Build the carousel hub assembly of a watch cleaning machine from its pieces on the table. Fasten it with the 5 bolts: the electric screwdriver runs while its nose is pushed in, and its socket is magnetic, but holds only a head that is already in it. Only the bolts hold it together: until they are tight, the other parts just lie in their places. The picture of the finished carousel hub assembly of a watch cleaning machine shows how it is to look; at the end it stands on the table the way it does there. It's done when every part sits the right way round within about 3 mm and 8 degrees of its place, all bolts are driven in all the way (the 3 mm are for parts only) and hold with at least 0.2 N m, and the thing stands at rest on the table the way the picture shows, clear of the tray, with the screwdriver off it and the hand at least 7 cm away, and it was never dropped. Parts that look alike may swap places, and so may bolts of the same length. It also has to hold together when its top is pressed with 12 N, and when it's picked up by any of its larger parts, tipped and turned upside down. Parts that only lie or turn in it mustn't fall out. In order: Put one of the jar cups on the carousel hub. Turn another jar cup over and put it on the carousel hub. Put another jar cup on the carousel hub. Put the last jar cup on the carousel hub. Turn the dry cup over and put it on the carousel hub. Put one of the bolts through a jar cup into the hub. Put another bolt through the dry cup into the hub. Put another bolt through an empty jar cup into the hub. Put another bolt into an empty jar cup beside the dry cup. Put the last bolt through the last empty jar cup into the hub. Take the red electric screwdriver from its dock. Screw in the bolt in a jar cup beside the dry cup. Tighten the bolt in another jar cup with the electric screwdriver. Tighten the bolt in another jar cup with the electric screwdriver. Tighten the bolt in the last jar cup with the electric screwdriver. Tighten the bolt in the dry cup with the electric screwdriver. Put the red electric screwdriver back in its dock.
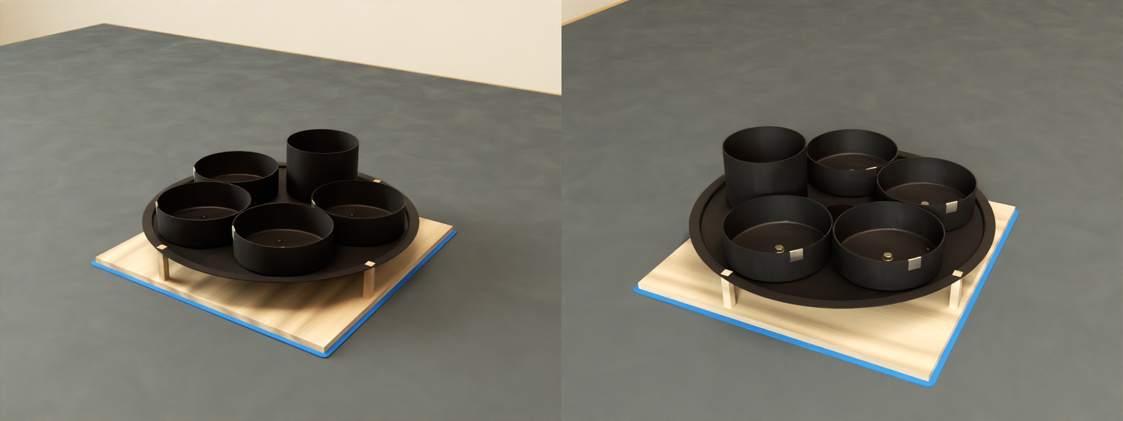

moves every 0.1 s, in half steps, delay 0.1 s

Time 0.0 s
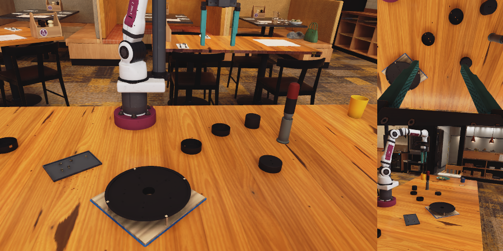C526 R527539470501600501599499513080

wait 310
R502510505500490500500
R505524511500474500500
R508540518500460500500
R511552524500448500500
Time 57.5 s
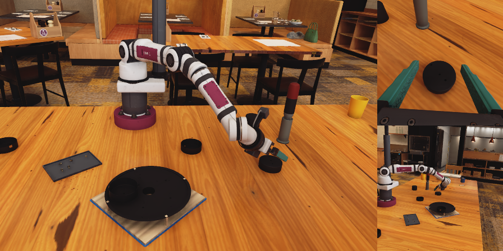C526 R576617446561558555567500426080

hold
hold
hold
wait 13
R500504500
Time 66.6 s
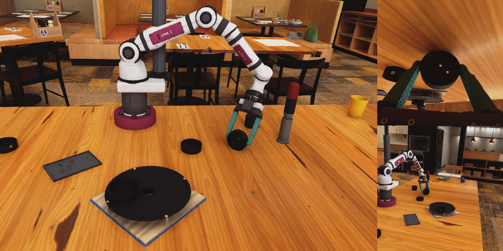C526 R552621471468583454581499442072

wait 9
R499506498502500499514
hold
hold
R500500500500500500500
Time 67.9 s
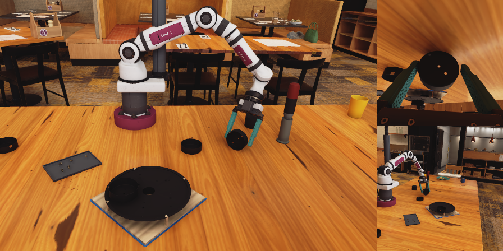C526 R552622471468583454581499442080

hold
hold
R501500502504500498500
R501500502512500493500
R502500499521500484500
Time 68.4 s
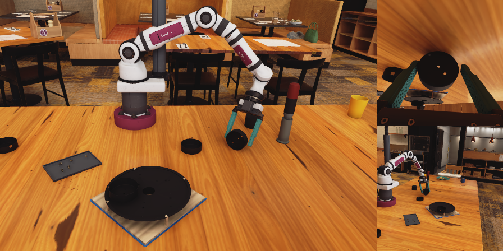C526 R552622471469584456581500442080

R500502500533500477500
R500502500542500471500
R501500502546500466500
R501500502547500464500
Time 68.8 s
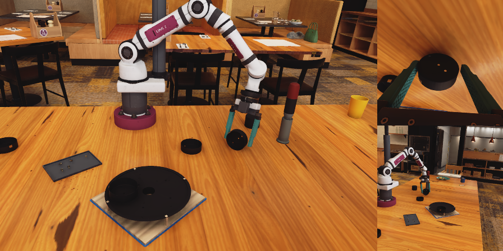C526 R552622471485597479581500442080

R501498502547500464500
R501498502548500466500
R501498502548500466500
R501500502549502463500
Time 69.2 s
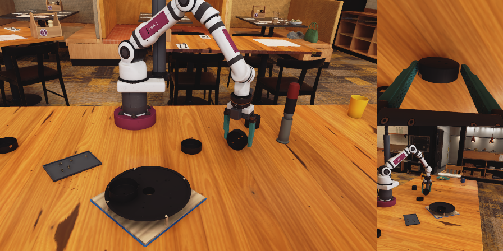C526 R552621471511599513581499442080

R503500501549502463500
R503496501549500463500
R503496501549500463500
R503496501549500463500
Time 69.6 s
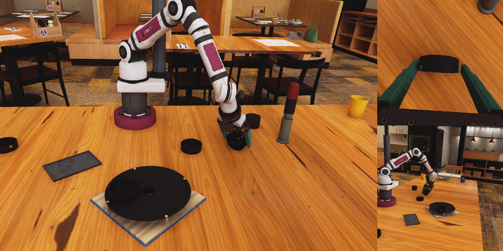C526 R552621471534582545580499441080

R502496499547500464500
R502496499547500464500
R500498500546500465500
R500498500543500468500
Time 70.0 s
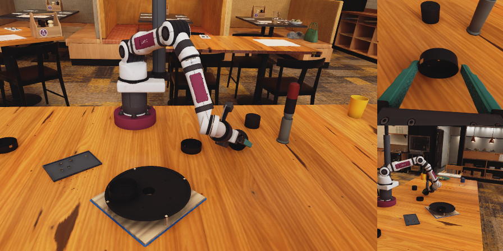C526 R553620471552550569580499441080

R498498501536500473500
R498498501526500480500
R498500501515500489500
hold
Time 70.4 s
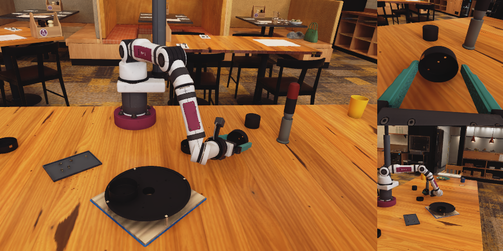C526 R553620471558523578581499441080

hold
hold
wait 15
R503500501
R503500503500500500460
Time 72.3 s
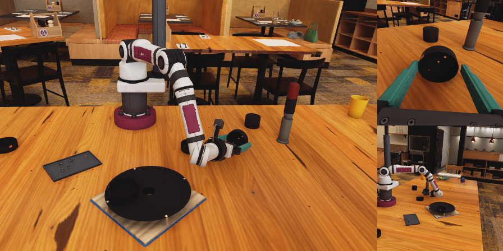C526 R553620471558522578581499441080

R502500504500500500460
R501500502500500500460
R500500500500500500490
R500500500500500500490
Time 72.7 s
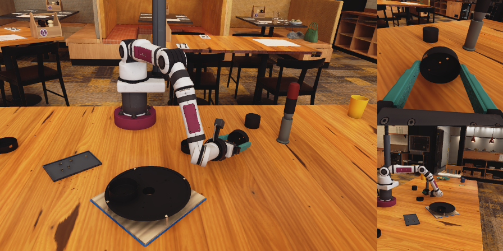C526 R553620471558522578581499441072

R500500500500500500490
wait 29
R500492500
R499476498497500499500
R493468490490498498500
R480472474476496495500
